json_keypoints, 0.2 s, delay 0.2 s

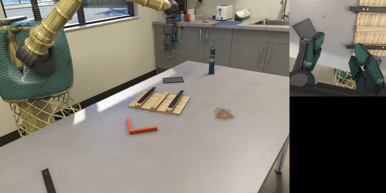R 886 -81 1037, -1 -2 -100, -59 -81 2, 62. Base. Camera 821 -1499 1374, -8 90 -42, 100 5 -6
{"arm": {"points": [886.7, -78.7, 1157.2, 910.2, -47.7, 1036.5, 861.8, -113.8, 1038.0]}, "base": [0.0, 0.0, 0.000]}

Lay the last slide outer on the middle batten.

{"arm": {"points": [890.3, -24.2, 1157.8, 911.5, 7.6, 1036.9, 867.4, -61.5, 1038.8]}, "base": [-0.1, 0.0, -0.101]}
